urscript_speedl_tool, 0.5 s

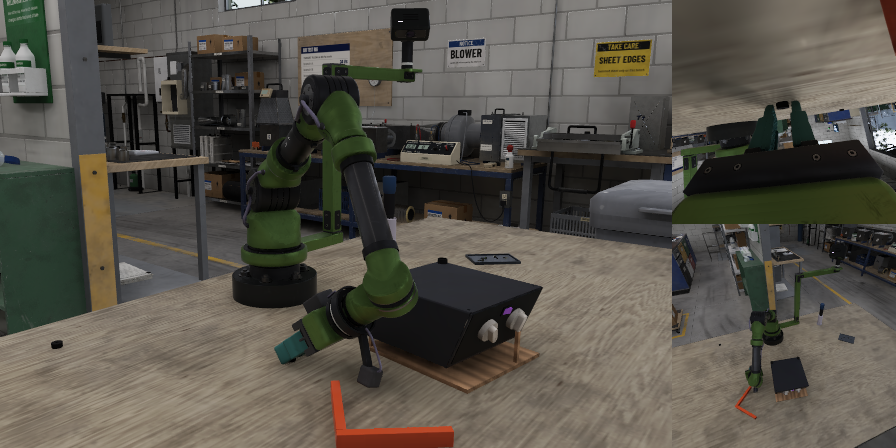R -65 359 828, -62 60 51, -64 0 -77, 22. Camera 378, 0 20 98, 100 0 0

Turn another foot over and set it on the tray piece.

speedl(in_tool([0.000, 0.000, 0.000, 0.00, 0.00, 0.00]), a=5)
rq_move(218)
